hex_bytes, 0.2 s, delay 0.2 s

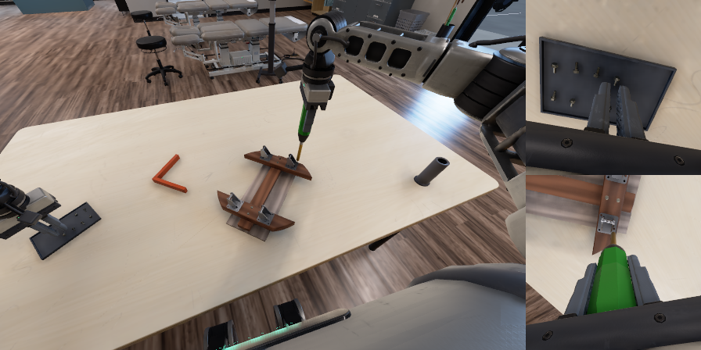R 122 312 452, -1 100 0, 0 0 100, 33. L -569 494 218, 0 100 0, -59 0 -81, 9. Base. Head -15 50. Camera 521, 0 77 64, 100 0 0

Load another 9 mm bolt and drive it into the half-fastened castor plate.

7F980581E800800800C988017F883A800800800E42800800800800800
